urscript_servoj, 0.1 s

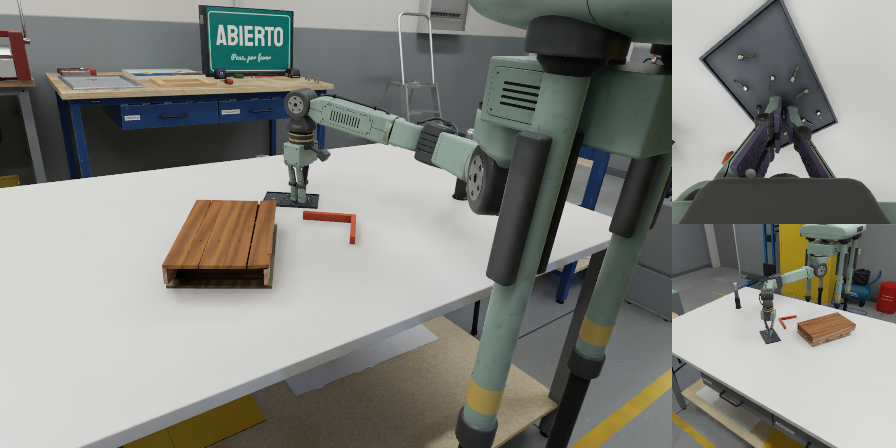R joints 35 82 -77 71 78 -100 11, 852 -2 20, 0 -1 -100, 40 -91 1, 6. Torso joints 596. Base. Camera -174 598 460, 75 -53 -40, -56 -83 5
servoj([0.6052, 1.4370, -1.3511, 1.2462, 1.3659, -1.7386, 0.1931])
rq_move(242)
set_torso([0.596])
set_base([0.000, 0.000, 0.0000])

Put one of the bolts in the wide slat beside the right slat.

servoj([0.5951, 1.3946, -1.2955, 1.2455, 1.3055, -1.7747, 0.1828])
rq_move(254)
set_torso([0.599])
set_base([0.000, 0.000, 0.0001])
